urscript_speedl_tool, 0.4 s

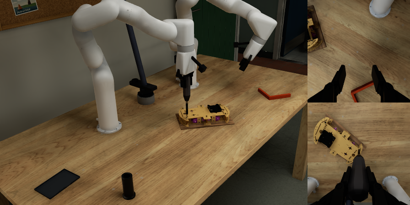R 118 575 1398, 0 100 0, -70 1 -71, 33. L 461 625 1711, -44 89 10, 23 0 97, 60. Camera 815, -3 44 90, 100 6 0

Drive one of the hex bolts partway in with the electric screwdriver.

speedl(in_tool([-0.001, 0.002, 0.033, 0.00, 0.00, 0.00]), a=5) # right
rq_move(255) # right
speedl(in_tool([0.000, 0.000, 0.000, 0.00, 0.00, 0.00]), a=5) # left
rq_move(84) # left
